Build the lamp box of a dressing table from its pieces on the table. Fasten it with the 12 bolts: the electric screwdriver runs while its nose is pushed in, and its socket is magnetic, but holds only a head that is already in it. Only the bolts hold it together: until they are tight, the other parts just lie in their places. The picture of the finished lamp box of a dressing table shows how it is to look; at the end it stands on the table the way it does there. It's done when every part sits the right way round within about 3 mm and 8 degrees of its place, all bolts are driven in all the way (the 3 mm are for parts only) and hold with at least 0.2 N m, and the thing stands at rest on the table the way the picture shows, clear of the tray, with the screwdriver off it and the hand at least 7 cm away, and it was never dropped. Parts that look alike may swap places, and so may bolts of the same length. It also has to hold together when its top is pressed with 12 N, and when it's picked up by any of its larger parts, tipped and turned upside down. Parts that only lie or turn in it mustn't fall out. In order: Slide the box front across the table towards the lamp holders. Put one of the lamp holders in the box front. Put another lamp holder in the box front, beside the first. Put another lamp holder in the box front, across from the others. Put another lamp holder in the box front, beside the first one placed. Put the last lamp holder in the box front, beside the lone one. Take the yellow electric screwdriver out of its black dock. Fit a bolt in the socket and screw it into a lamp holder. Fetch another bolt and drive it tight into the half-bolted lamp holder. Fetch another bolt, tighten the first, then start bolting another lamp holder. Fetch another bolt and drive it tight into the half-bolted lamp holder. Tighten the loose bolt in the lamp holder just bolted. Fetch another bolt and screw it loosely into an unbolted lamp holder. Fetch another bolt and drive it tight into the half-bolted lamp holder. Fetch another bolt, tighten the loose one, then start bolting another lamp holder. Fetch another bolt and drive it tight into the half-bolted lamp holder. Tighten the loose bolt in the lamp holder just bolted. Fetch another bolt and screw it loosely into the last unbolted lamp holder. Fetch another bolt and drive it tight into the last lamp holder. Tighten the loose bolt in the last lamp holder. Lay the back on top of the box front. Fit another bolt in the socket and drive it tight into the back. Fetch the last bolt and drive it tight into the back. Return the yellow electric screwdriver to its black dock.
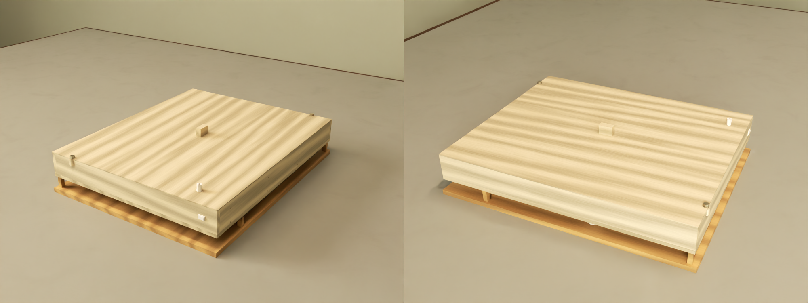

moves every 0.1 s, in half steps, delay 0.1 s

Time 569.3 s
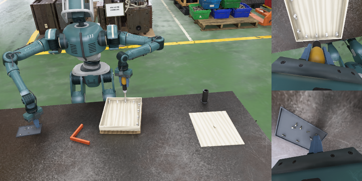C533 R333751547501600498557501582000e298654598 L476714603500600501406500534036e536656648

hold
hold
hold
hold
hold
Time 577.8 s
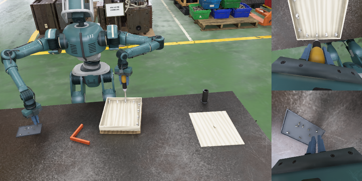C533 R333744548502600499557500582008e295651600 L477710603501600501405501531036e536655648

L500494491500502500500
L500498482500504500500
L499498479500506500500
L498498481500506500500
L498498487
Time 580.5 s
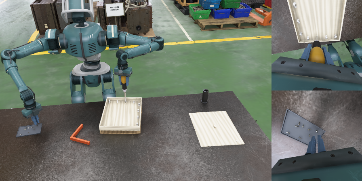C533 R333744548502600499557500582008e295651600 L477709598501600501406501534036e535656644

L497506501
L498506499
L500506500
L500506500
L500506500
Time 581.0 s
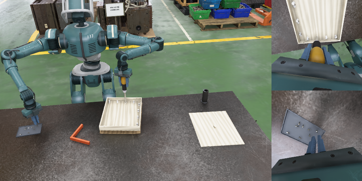C533 R333744548502600499557500582008e295651600 L476711598501600501406501534036e535656644

L500504500
hold
hold
hold
L500498500
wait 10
L499500502
L497504501
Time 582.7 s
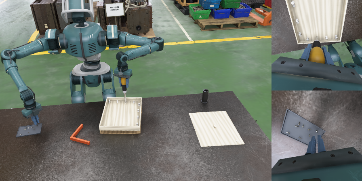C533 R333744548502600499557500582008e295651600 L476712598501600501406501534036e535657644

L497508501
L497512501
L498514499
L500516500
hold
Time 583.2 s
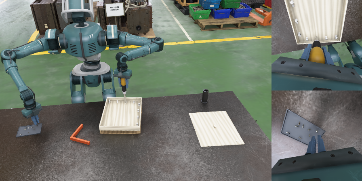C533 R333744548502600499557500582008e295651600 L476713598501600501406501534036e535657644

hold
hold
L502516501
L501514503
hold
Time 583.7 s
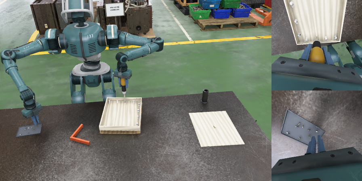C533 R333744548502600499557500582008e295651600 L475713598500600501406499535036e535657644

hold
hold
L502514501
hold
hold
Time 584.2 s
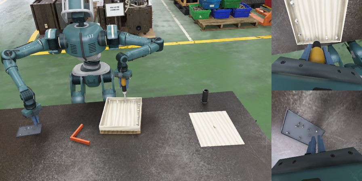C533 R333744548502600499557500582008e295651600 L476713598501600501406500534036e535657644

hold
hold
hold
hold
hold
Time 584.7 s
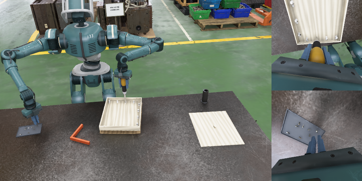C533 R333744548502600499557500582008e295651600 L476714598501600501406501534036e535657644

hold
hold
hold
hold
hold
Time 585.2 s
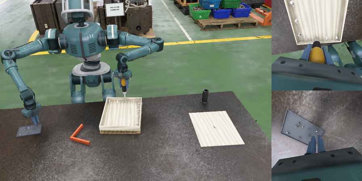C533 R333744548502600499557500582008e295651600 L476714598501600501406501534036e535657644

hold
hold
hold
hold
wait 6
L502504501
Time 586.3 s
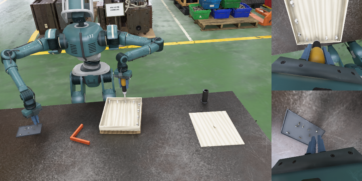C533 R333744548502600499557500582008e295651600 L476714598501600500406501534036e535657644

L502500501
L502498501
hold
L501504503
L501510503
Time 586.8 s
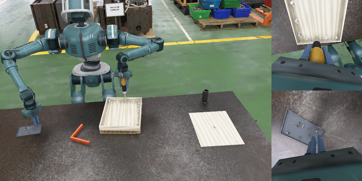C533 R333744548502600499557500582008e295651600 L476713598500600501406500534036e535657644

L502512501
hold
hold
hold
hold
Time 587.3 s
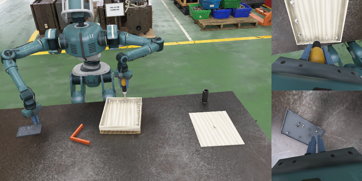C533 R333744548502600499557500582008e295651600 L476714598500600500406500534036e535657645

hold
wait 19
L500504500500498500500
L500500500500496500500
L500496500500494500500
L500494500
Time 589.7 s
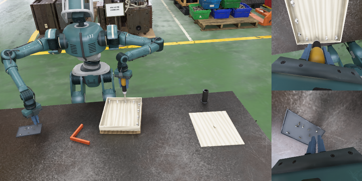C533 R333744548502600499557500582008e295651600 L476713598500600500406500533036e535657644

L501490503500496500500
L501486503
hold
L499496502
L499498502503500499500
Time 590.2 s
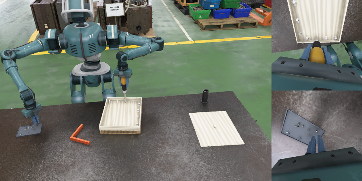C533 R333744548502600499557500582008e295651600 L476711598500600500405500530036e535657645

hold
hold
hold
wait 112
R499512502500502500500 L500486500
R498524504499506502500 L501474498
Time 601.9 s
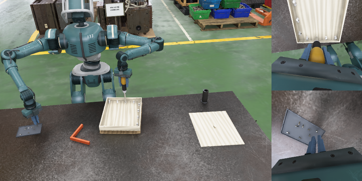C533 R333744548502600499557500582008e295651600 L476711598500600500405500530036e535657645

R498532504500508500500 L501472498
R499534502498510499500 L499478497
R501528503 L498486499
R502516501500502500500
hold
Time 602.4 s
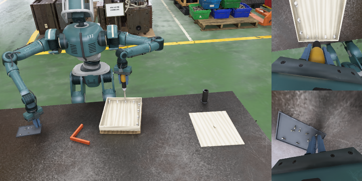C533 R333752549502600498562500578008e297655599 L476706598501600501405500530036e535656644

hold
R500502500500500500492
hold
hold
hold
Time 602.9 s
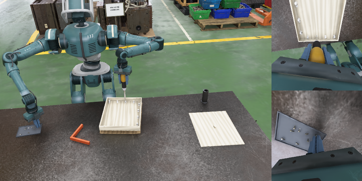C533 R333752549502600499562500578002e297655598 L476706598501600501405500530036e535656644

hold
hold
hold
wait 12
R500500500 L500496500
R502488501500498500500 L500488500
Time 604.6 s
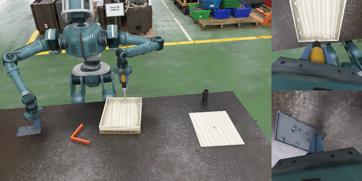C533 R333752549502600499562500578002e297655598 L476706598501600501405500530036e535656644

R506474501499492497500 L498476499
R515462501497476492500 L495466497e497484492
R524464501494458486500 L488462492
R537478503490438479500 L473474483
R545496510486426475500 L454488476500502500500
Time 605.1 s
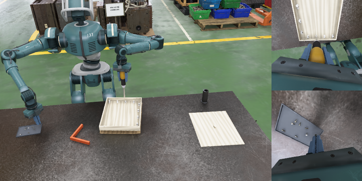C533 R336745549508600497547499588002e295651600 L475699597501600501405500530036e534653642

R550498508480420474500 L446492470
R553498507474420475500 L442496468e467500433
R554494505469422477500 L444498469497500501500
R552494504466422478500 L445498467497502501500
R551494506462424478500 L446498470
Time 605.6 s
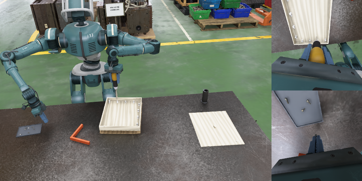C533 R350744551534594493478515596002e290656605 L461698589501600501405500531036e526654625

R550494508459426479500 L446498470
R549494510454428481500 L444498469
R550496508449430480500 L442498468
R550496508447432481500 L443498466499502502500
R549494510443436484500 L444498469e451494459
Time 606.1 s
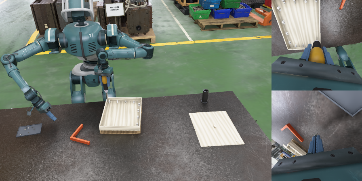C533 R364743553557581489432555548002e288663609 L446698581501600501405500532036e514655610

R548492511439440484500e496538516 L443498471
R548492511436442485500 L442496472498502499500
R549490510433444486500 L441498470
R549490510430448486500 L440500469
R547490509426452486500 L441498470
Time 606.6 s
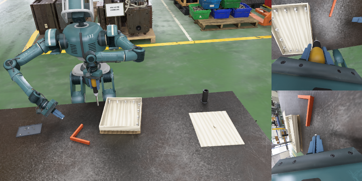C533 R377741556576563485436570470002e288675614 L430698572501600500406501533036e499654599

R547490509424456485500 L445498471
R546490511423460487500 L444498469499502502500
R545492510422466489500 L441498470
R543492509424472490500 L443498471
R546496508435478491500 L447500472497500501500
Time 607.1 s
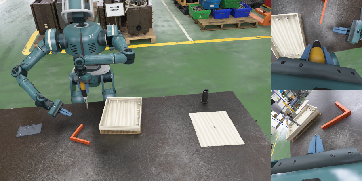C533 R389738559589541481466533412002e292692622 L415698563500600500406500534036e483654592

R549502501456486493500 L457504478
R548508494477492497500 L471508483
R538508493 L486510488
R523504494497500501500 L496510495500502500500
R510502498 L500504500
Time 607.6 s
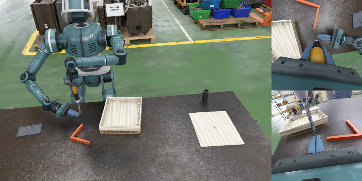C533 R401739559594528480479501402002e302704624 L405700558500600499406500534036e472654590

hold
hold
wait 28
L497500501
L496502500
L498504499
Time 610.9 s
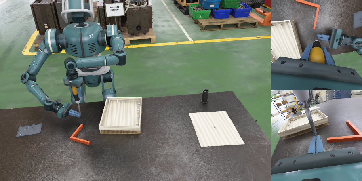C533 R402739558594529479478500402002e303704623 L404701558500600499406500535036e472654590

L501504498
L501504498
L500502500
hold
hold
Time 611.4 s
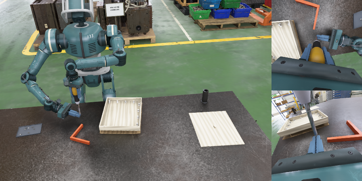C533 R402739558593529479478500402002e303704623 L404702557500600499406500535036e472655590

hold
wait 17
L499496502
hold
L499498502
L499502502
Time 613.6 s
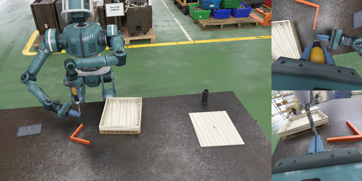C533 R402739558594529479478500402002e303704623 L404702558500600499406500535036e472655590

L501506503
L501510503
L499510502
R501494498499500497500 L500510500
L498510499
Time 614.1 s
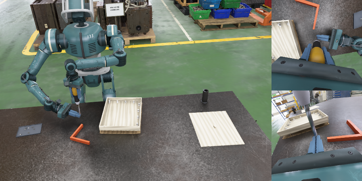C533 R402740559593529480479501402002e303704623 L404703558500600499406500535036e472655590

L500506500
L500500500
L500494500
L499490502
L499492502
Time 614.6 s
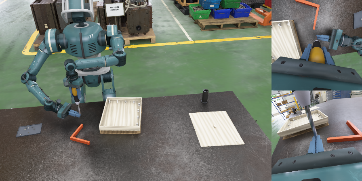C533 R403739558594528480479500402002e303704623 L404703558500600499406500535036e472655590

hold
hold
hold
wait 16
L500494500
L498494499
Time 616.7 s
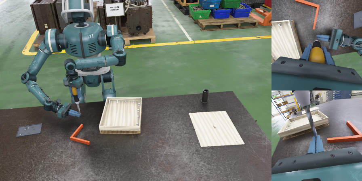C533 R402739558594528480479500402002e303704623 L404702558500600499406500535036e472655590

L497494501
hold
hold
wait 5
L502498501
L503496499
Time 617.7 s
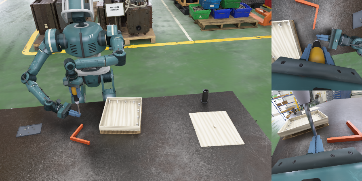C533 R402739558594528480479500402002e303704623 L404702558500600499406500535036e471655590

L503496499
hold
hold
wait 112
L500502500
L500506500
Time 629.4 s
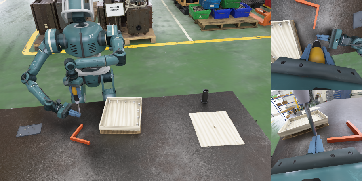C533 R402739558594528480479500402002e303704623 L404701558500600499406500535036e472654590

L502508501
L502506501
L502506501
L500506500
hold
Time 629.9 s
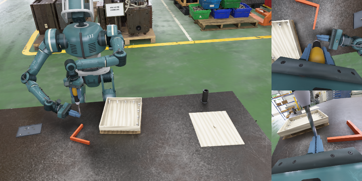C533 R402740559594529480479501402002e303704623 L404703558500600499406500535036e472655590

L500502500
L499496502
L499492502
L498494504
L499496502
hold
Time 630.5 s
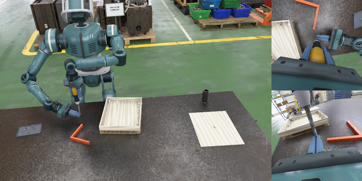C533 R402739558594528480479500402002e303704623 L404702558500600499406501535036e472655590

hold
hold
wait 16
L501500503
L501504503
L501506503
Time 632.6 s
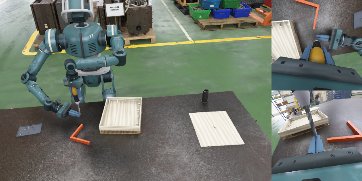C533 R402739559594528480479501402002e303704623 L404703558500600499406500535036e472655590

L500506500
hold
L500500500
L500494500
L500490500
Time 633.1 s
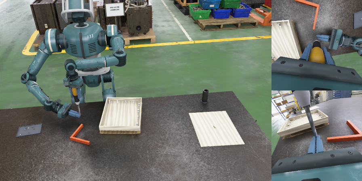C533 R402739558594529480479500402002e303704623 L404703558500600499406500535036e472655590

L500492500
hold
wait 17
L500498500
L502500501
L502504501
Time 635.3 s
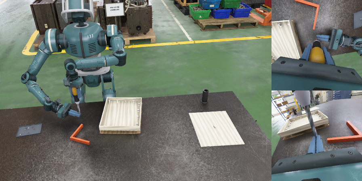C533 R402739558594528480479500402002e303704623 L404702558500600499406500535036e472655590

L500508500
L500508500
hold
hold
L499502502
L501498503
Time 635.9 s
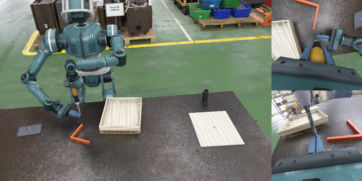C533 R402740558594529480479500402002e303704623 L404703558500600499406500535036e472655590

L501492503
L502490501
hold
hold
hold
hold
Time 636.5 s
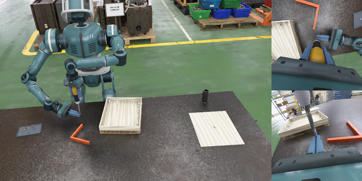C533 R403739558594528480479500402002e303704623 L404702558500600499406500535036e472655590

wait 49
R500504500499500502515
R500504500499500502508
L500498500
hold
hold
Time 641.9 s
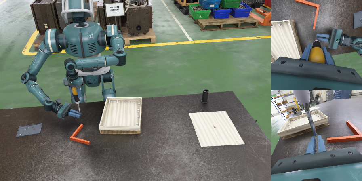C533 R403739558594528479479500402010e303705623 L404702558500600499406500535036e472655590

hold
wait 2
L497500501
hold
L499496502
R487498502 L503488499
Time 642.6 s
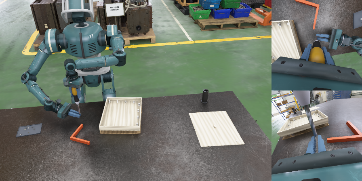C533 R403739558594528479479500402010e303704623 L404702558500600499406500535036e472655590

R473494504502500501500 L505476498
R453492505515504506500 L523474494
R433492503531510509500 L548476491
R425500497550518517500 L572486483
R423510492567526523500 L589496476
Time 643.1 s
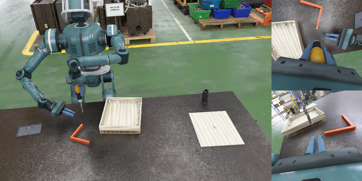C533 R391738559591537480473514405010e296698624 L411697556500600499406500535036e476653591

R421512486574534527500 L596502475
R421510488574542527500 L593502476
R420510490571548528500 L592498475
R415512490568552531500 L593496472
R412512488564558533500e492440480 L598496472
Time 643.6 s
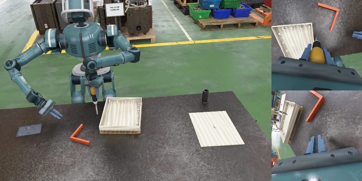C533 R369741556570570486435555447010e286676617 L437698550500600499406500535036e493653596

R414512487559564533500 L599496475
R416510488554568535500 L597498474
R415510490549572537500 L593502472
R413506489541574539500 L592502471
R415506490534576538500 L592502471
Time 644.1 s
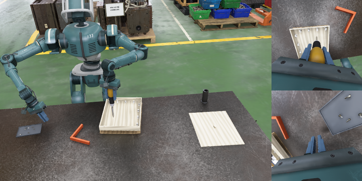C533 R346743552536593494410537524010e285664613 L463698542500600499406500535036e506653603

R420504490527574539500 L591502473
R429504490519568537500 L590504475
R446502490512552529500 L576510479
R467502494507532517500 L553520485
R486502497503516508500 L526524493
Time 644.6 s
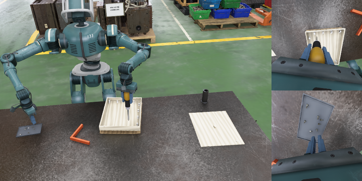C533 R328744549504600501434502575010e288661608 L486700536499600499406500535036e511653607

R496500500 L507520499
L499510502
hold
hold
hold
